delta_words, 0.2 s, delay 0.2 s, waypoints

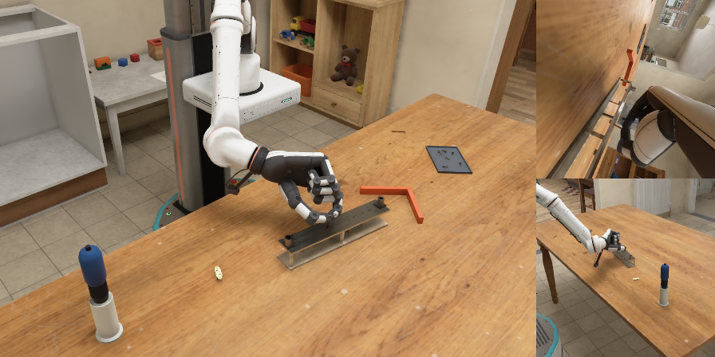R 148 640 816, 51 39 -77, 83 0 55, 0, tips 25 57 155, 27 74 157, 10 64 89, -14 61 79, -32 60 72. Base. Camera 717, 1 55 84, 100 -1 0

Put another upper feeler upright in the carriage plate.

R right 1 near 2 tipaway 1t501505498i500497499m500500500r500500500l500500500 B499500500
